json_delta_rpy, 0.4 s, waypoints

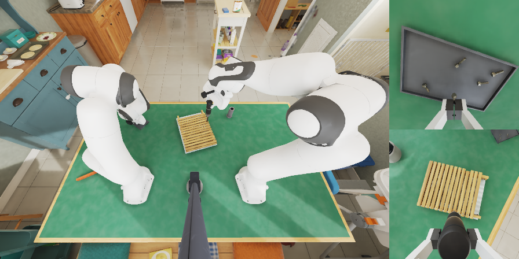R 460 -97 1028, -22 40 -89, 87 50 1, 36. L 471 469 790, 0 1 -100, -31 -95 0, 2. Head 0 60. Camera -93 0 1656, 50 0 -87, 0 -100 0

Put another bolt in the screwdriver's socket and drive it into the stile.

{"right": {"position": {"x": 2.7, "y": 0.4, "z": -0.2}, "rotation": {"roll": -0.1, "pitch": 0.2, "yaw": 0.0}, "grip": 0.33}, "left": {"position": {"x": 0.0, "y": 0.1, "z": -0.2}, "grip": 0.00}, "head": {"pan": -0.1, "tilt": 0.0}}
